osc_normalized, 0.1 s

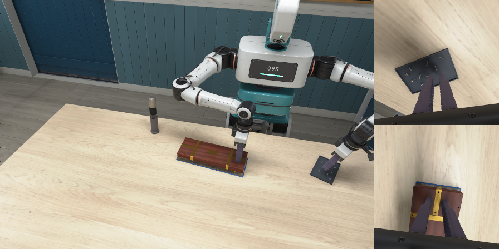R 425 -93 57, 0 1 -100, 99 -11 0, 26. L 384 292 48, -16 -20 -97, 79 -61 0, 13. Base. Camera 1331 -130 938, -76 -17 -62, -22 97 0

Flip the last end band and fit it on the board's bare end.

[0.000, 0.000, 0.000, 0.000, 0.000, 0.000, 0.59, 0.000, 0.000, 0.000, 0.000, 0.000, 0.000, 0.80, 0.000, 0.000, 0.000]
